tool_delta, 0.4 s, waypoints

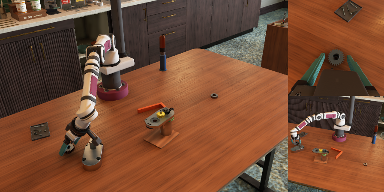R -338 708 883, -49 82 30, 52 -1 85, 66. Camera 737, -3 49 87, 100 5 0

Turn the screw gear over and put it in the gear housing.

R498501508501500499500
